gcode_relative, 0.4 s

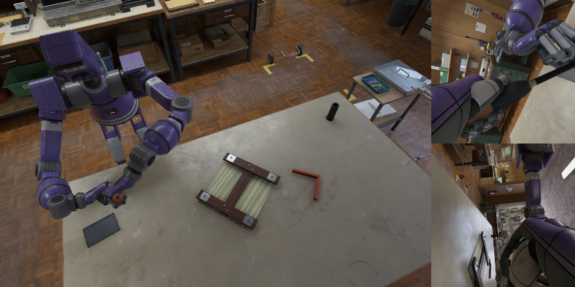R 544 -34 176, 40 71 -58, -67 66 34, 0, tips 18 41 106, 19 51 107, 7 44 64, -10 42 57. L 664 -21 278, 61 -19 -77, 10 98 -17, 0, tips 65 -96 79, 21 -30 72, 5 -26 64, -11 -25 57. Base. Camera 1136 202 1119, -58 19 -79, 37 93 -5

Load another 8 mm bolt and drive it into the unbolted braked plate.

T1 G91 G1 X0.5 Y4.8 Z-9.6
T2 G91 G1 X0.0 Y3.7 Z-9.3
